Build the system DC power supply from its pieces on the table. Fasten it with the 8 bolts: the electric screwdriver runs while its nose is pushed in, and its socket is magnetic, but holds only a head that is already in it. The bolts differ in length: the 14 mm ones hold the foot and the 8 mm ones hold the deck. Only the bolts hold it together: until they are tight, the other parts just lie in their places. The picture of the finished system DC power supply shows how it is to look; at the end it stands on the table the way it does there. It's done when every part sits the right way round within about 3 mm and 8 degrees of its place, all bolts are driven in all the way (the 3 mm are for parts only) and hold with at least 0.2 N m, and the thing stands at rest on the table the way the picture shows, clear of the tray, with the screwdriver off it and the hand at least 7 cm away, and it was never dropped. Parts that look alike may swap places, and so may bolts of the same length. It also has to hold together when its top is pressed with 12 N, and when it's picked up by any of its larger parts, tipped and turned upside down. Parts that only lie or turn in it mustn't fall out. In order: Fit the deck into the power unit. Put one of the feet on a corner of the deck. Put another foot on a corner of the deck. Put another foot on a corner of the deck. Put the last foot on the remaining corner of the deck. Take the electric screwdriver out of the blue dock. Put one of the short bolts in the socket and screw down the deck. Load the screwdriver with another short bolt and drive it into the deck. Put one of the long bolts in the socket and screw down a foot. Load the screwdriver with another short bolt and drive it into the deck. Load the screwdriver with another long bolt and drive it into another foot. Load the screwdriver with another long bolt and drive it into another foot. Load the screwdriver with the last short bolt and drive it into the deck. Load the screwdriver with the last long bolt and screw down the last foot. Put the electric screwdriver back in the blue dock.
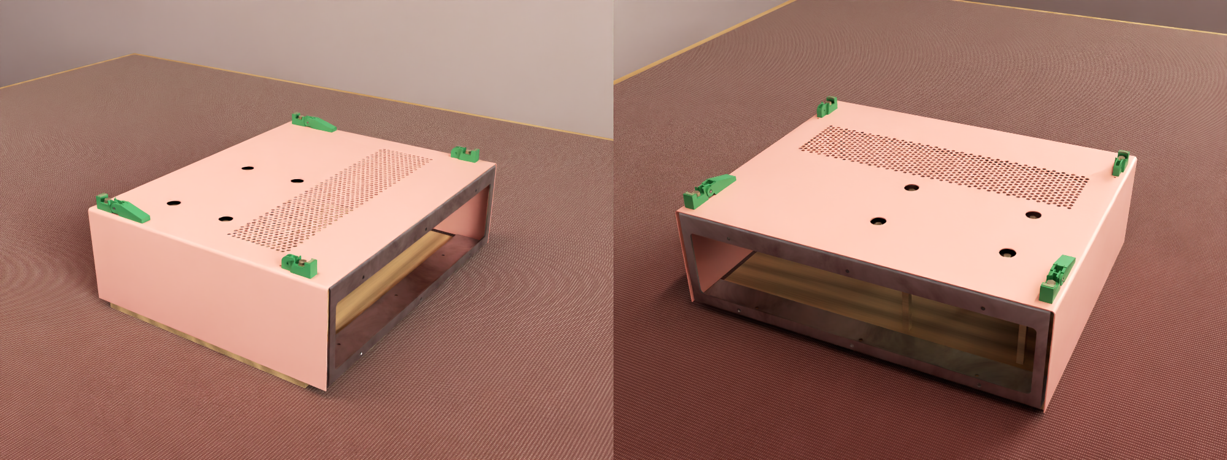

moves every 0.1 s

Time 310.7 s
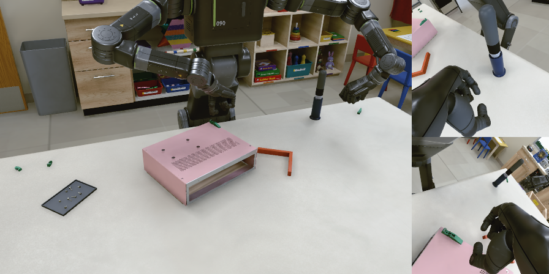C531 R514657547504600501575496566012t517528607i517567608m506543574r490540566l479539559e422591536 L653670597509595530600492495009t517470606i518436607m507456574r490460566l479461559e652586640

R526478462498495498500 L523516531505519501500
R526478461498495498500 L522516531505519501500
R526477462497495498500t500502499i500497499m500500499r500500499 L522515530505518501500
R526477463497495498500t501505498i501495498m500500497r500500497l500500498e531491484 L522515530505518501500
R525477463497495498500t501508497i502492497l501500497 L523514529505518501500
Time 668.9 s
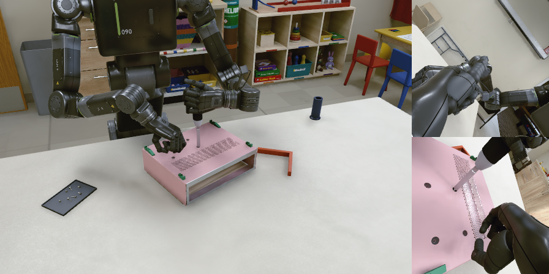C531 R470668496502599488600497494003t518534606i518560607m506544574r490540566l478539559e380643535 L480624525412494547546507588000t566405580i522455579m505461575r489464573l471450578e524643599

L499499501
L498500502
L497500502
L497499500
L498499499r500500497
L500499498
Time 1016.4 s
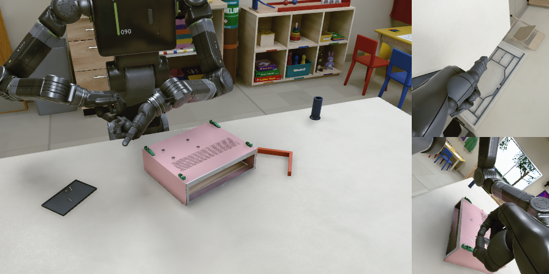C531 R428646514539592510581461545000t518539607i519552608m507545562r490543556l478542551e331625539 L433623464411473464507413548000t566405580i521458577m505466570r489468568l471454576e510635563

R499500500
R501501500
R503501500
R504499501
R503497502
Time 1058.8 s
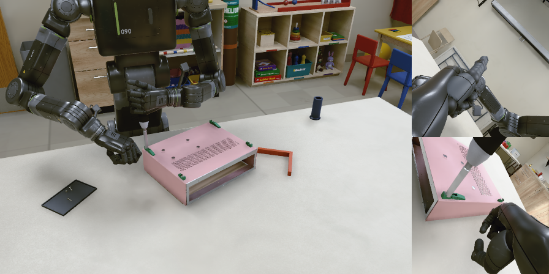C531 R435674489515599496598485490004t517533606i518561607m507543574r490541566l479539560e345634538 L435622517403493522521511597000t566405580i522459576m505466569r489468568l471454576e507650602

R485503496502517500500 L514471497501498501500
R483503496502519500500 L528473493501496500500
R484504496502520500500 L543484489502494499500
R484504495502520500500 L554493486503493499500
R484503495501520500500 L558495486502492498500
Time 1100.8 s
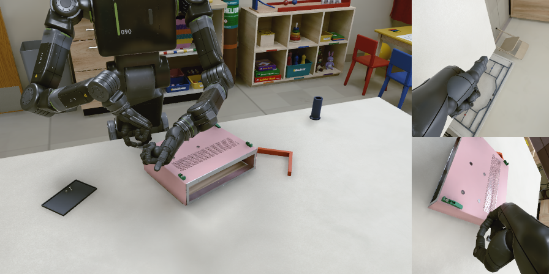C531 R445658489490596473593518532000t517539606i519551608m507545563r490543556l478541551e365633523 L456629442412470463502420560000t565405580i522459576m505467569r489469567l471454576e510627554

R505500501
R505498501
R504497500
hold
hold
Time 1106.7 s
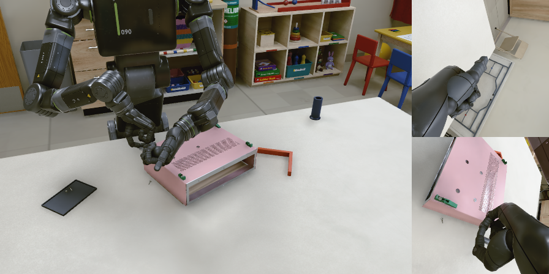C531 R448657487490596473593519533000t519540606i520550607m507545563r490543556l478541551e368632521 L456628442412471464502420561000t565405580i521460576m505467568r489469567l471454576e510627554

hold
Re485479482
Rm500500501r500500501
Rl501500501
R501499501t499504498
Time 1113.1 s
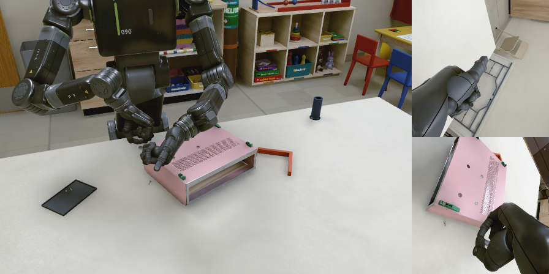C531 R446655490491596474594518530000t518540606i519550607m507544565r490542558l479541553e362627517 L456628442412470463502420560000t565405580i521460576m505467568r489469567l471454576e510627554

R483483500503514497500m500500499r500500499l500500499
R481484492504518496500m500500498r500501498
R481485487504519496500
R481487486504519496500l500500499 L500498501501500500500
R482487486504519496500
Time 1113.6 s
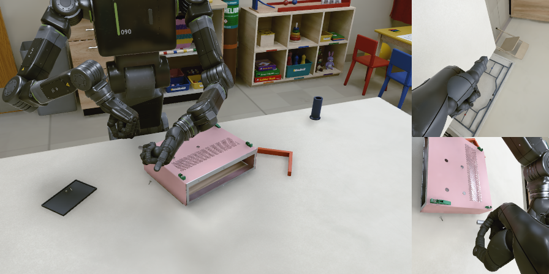C531 R436648486491598484600510500000t518540606i519550607m507544563r490543556l478541551e353626520 L455629442412470463502420559000t565405580i521460576m505467568r489469567l471454576e510627554

R482486486504519496500m500501499
R482486487504519496500
R481487487504519496500l500501500
R480486486504519496500
R481486486504519496500
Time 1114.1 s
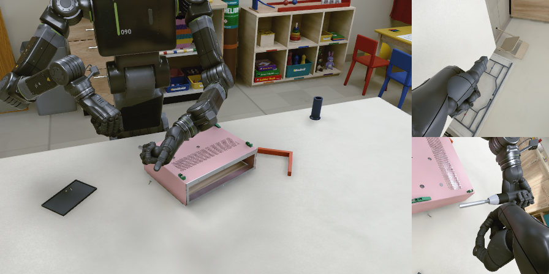C531 R426641479494600494594503467000t518540606i519550607m507545562r490543556l478542551e347624522 L455628442412470463502420559000t565405580i521460576m505467568r489469567l471454576e510627554

R481486487503519496500
R481486488503519497500
R483487489503517497500
R487490492503513497500e498500502
R492494495502508498500
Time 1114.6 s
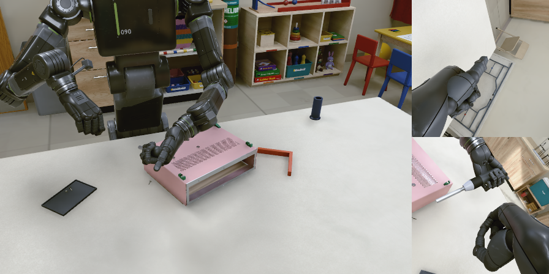C531 R418636473500600501582501442000t518540606i519550607m507545562r490543556l478542551e342623524 L455629442412470463502420559000t565405580i521460576m505467568r489469567l471454576e510627554

hold
hold
R501498502
hold
hold
B501502500
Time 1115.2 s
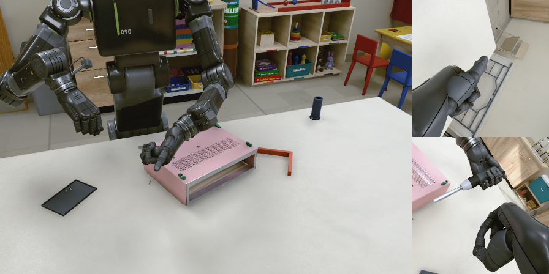C531 R418636473500600501581501441000t518540606i519550607m507545562r490543556l478542551e342623524 L455628442412470463502420559000t565405580i521460576m505467568r489469567l471454576e510627554

R501499501500501500500 B504509500
B508522500
B513535500
B518546501
B521553501
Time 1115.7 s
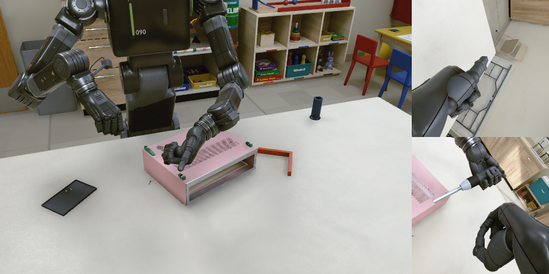C531 R436635472500600501580501440000t518540606i519550607m507545562r490543556l478542551e358623523 L474628442412470463502420559000t565405580i521460576m505467568r489469567l471454576e525627554

B522556500
B522555500
B520550500
B516541500
B511530500
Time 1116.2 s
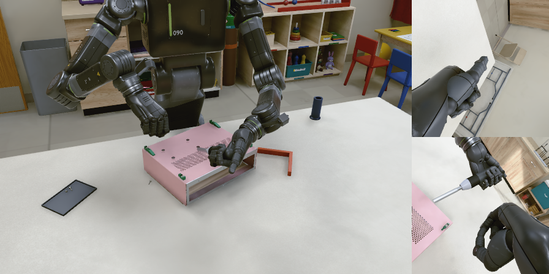C531 R465636471500600501580501440000t518540606i519550607m507545562r490543556l478542551e387623522 L503629440412470463502420559000t565405580i521460576m505467568r489469567l471454576e554627552

B506517501
hold
hold
hold
hold
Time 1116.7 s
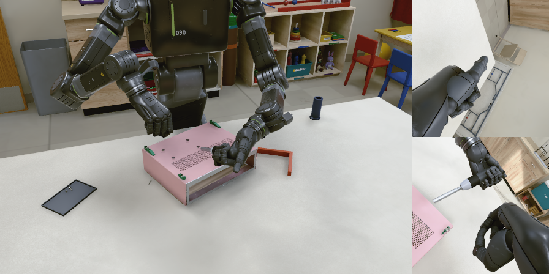C531 R466636471500600501580500441000t518540606i519550607m507545562r490543556l478542551e391623522 L503628440412471463502420559000t565405580i521460576m505467568r489469567l471454576e559627552

hold
hold
hold
hold
hold
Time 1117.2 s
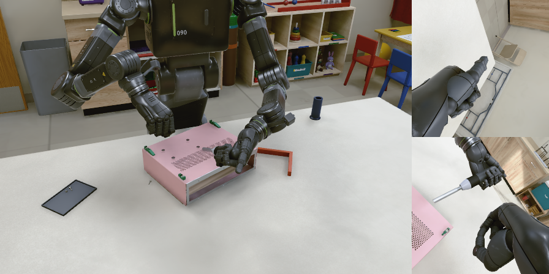C531 R467636471500600501580501441000t518540606i519550607m507545562r490543556l478542551e391623522 L505629440412470463502420559000t565405580i521460576m505467568r489469567l471454576e559627552

hold
hold
hold
hold
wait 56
R500499502 L502498502
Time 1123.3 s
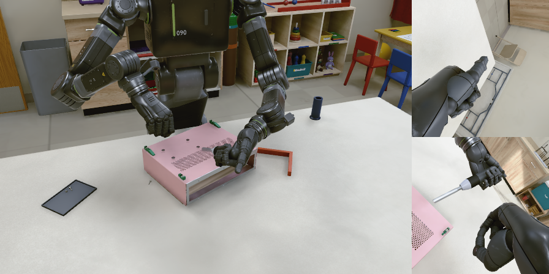C531 R467636471500600501580501441000t518540606i519550607m507545562r490543556l478542551e391623522 L504629440412470463502420559000t565405580i521460576m505467568r489469567l471454576e559627552

R495502503499504500500 L508495509497500497500
R489506504499509500500i501497499 L517492518493501495500
R483509506499514500500i501497498m500499501l501499500 L528489527488502492500
R478511507498518500500 L536486533485502491500
R475513508498520500500t500503498i500498498m500499503r500499502l500499501 L540485535483502490500
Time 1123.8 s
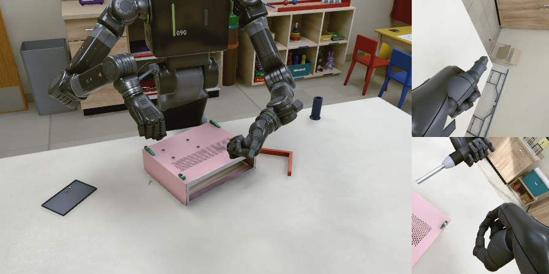C531 R461639472501600500569499427000t518540606i520550607m507545563r490543556l478541551e386625529 L514625450409474468495430571000t565405580i521460576m505467568r489469567l471454576e568631561

R473515508498520500500t500501499i499501500m499500506r500499504l501497503 L541485537483502489500
R474515507498520500500t500498500i499506501m499500506r500496507l501497506 L541484536483502489500
R475515507498520500500t500499500i499505501m500499505r500498507l501499507 L541484536483502490500
R476515507498520500500t499497501i499505501m500500503l500500505 L541483537482502490500
R476515508498521500500t500498500m500500502r500501503 L540483538482502489500
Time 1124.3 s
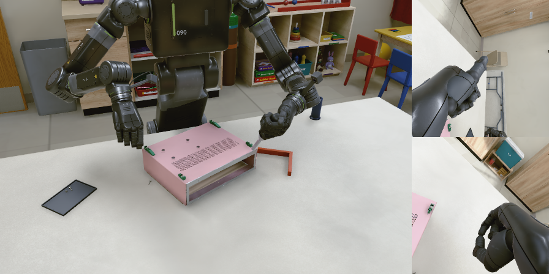C531 R448648476501600496538496408000t518539606i519555608m506544570r490540564l479539558e379628543 L535618469404484477486456589000t565405580i521460576m505467568r489469567l471454576e580634579

R475514508498520500500m500500502r500500502l500500501 L540484538482502489500
R474514508498520500500t500499500i500501500m500500502 L540486537482503489500i500500496m500498495
R474515508498520500500t500499500m500500502 L540486536483503490500
R475516508498521500500m500500502 L538486534484502490500
R475516508498521500500 L532487529486502492500i500500496r499499496
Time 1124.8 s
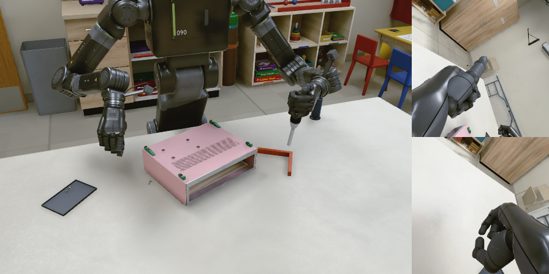C531 R435656479500600493503493400000t518537606i519557608m506544573r490540566l479539559e378632557 L555611487401497483484488598000t565405580i521461575m505467568r489469567l471454576e587634594

R475515506498520501500t500499500i500501499 L524490522489502494500
R474516506498520501500 L514494512494501496500
R473516506498520500500t500499500i500501500 Lm500498495
R474516506498520500500 L500498500i500499496
R473516506498520500500t500499500
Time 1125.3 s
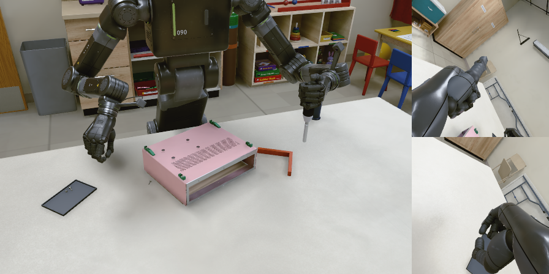C531 R422664482497599490468489406000t518536606i519558608m506544574r490540566l479539559e382636569 L561609494401501485484498599000t565405580i521461575m505468567r489469566l471454576e588633598

R475515506498520500500
R474515506498520500500t500499500i500501500 L500499500
R475515507499520500500
R474516507499520500500
R474515506498520500500
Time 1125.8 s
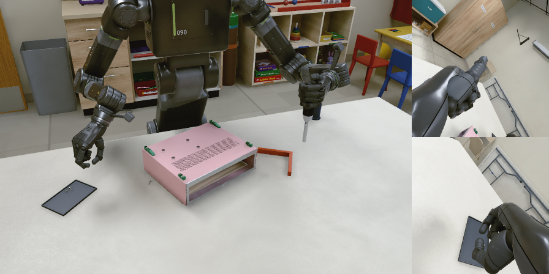C531 R409672485494599488437487424001t517535606i519559608m506544574r490540566l479539559e388640577 L561609494401501485485498599000t565405580i521461575m505468567r489469566l471454576e588633598

R473515506498521500500t500499501i499501500e512506507
R474514506498521500500 L500499500499500499500
R474515505498520500500t500499500
R475515505498519500500
R476514506498519500500
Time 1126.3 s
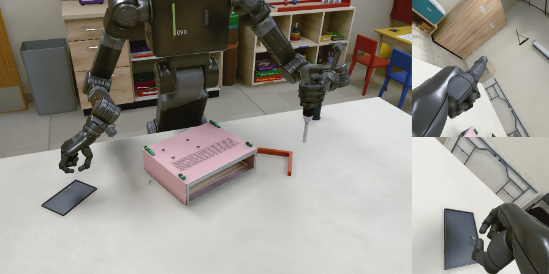C531 R396680487490599488414485451003t517534606i518560608m506544574r490540566l479539559e395644580 L561609494401501485485499599000t565405580i521461575m505468567r489469566l471454576e588633598

R480511505499516500500
R484508504499512500500
R491505502499507500500
hold
hold
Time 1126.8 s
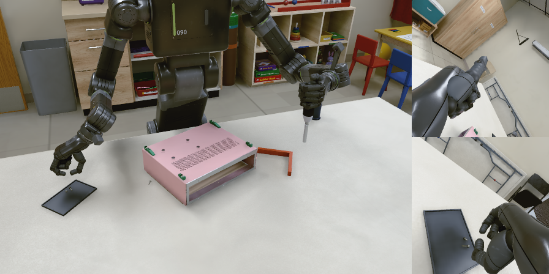C531 R389684489488599488406485468003t517534606i518560608m506544574r490540566l479539559e399646579 L561609494401501485485499599000t565405580i521461575m505468567r489469566l471454576e588633598

hold
R500499500
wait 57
R500506500
R499517499501501500500e501501498
R499526499
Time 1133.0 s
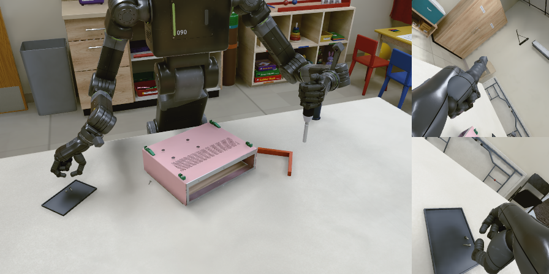C531 R389687489488599489406485468003t517534606i518560608m506544574r490540566l479539559e399646579 L561609494401501485485499599000t565405580i521461575m505468567r489469566l471454576e588633598

R499529500500502500500
R500526501
R500519500
R500511500
hold
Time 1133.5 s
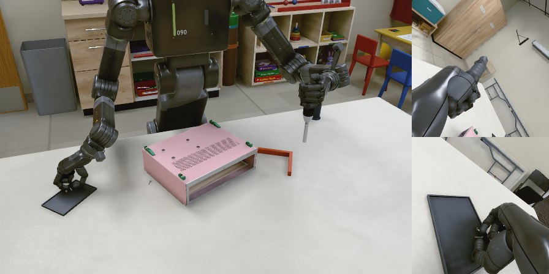C531 R389699489488599489406485470003t517534606i518560608m506544574r490540566l479539559e402647579 L561609494401501485485499599000t565405580i521461575m505468567r489469566l471454576e588633598

hold
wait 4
R499500499
R500501499
R500502499
Rt500503501i500496500
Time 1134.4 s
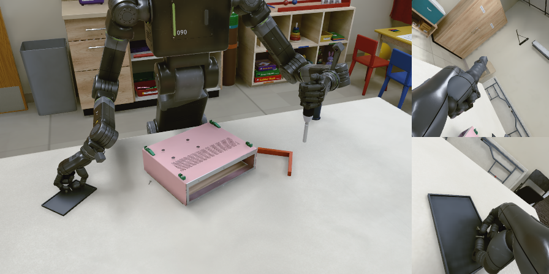C531 R389699489488599489406485470002t517535605i518560608m506544574r490540566l479539559e402647579 L561609494401501485485499599000t565405580i521461575m505468567r489469566l471454576e588633598

R500501500t500504501i500495500
Ri501495500
R499500500i501495500
Rt500501500i500495499
R499501500i500496499
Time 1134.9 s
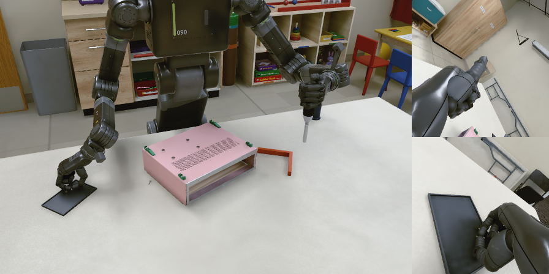C531 R389699489488599489406485470000t517539606i519553608m506544574r490540566l479539559e402647579 L561609494401501485485499599000t565405580i521461575m505468567r489469566l471454576e588634598

Rt500503500
Rt500499500
Rt501502499i501497498m500500498r500500498l500500499
Rm500500497r500500497l501500497
Rm500500497
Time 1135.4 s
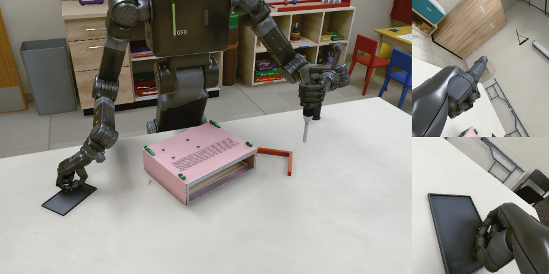C531 R389699489488599489406485470000t518539606i520552608m507544572r490540564l479539558e402647579 L561609494401501485485499599000t565405580i521461575m505468567r489469566l471454576e588634598

R500500500m500500497r500500497
Rm500500497r500500497l500500498
Rm500500497e541512506
Ri500497499m500500497r500501498l500501498
R501500503502500496500e512503503
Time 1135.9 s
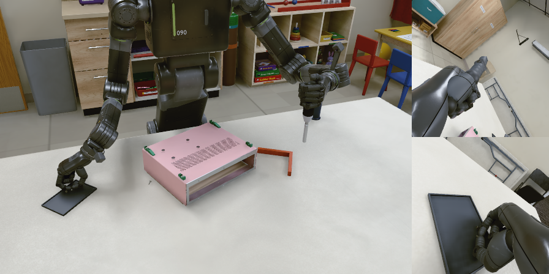C531 R389699489489599489406486470000t518539606i519552608m507544567r490540561l479540555e412650580 L561609494401501485485499599000t565405580i521461575m505468567r489469566l471454576e588634598

R500499505503499492500t500501500i500498499e482495502
R499501506503499489500m500500501
R499503506503500490500r500500501l500500501
R500503504502500493500m500500502e494498501
Rt500501500i500499500
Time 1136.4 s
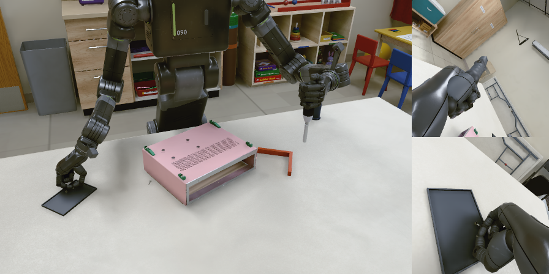C531 R390699491503600493405501469000t518539606i519552607m507544568r490541561l479540555e407648581 L561609494401501485485499599000t565405580i521461575m505468567r489469566l471454576e588634598

Rm500500502l500500501
R499502501r500500501
R499499501501500500500
R499494501502500501500
R499490500503500502500
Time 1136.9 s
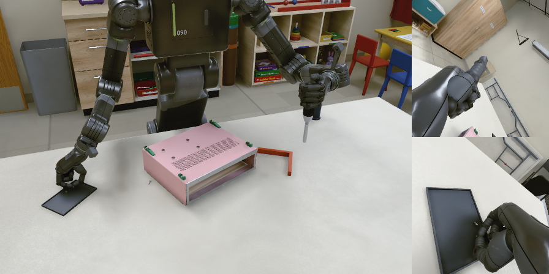C531 R390698491502600495405501469000t518539606i519552608m507544570r490541562l479540556e406648581 L561609494401501485485499599000t565405580i521461575m505468567r489469566l471454576e588634598

R500487499505500504500l500500501
R500490499
hold
R500499500
hold
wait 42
